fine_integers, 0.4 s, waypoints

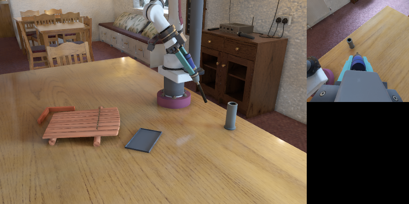R 102 280 262, -46 36 -81, 72 68 -11, 30. Camera 664 1038 550, -43 -81 -41, -88 47 -1
10221,28034,26228,-10454,-23003,-1900,3040

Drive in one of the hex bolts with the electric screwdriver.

18541,24371,24992,-17392,-19509,-2438,2040
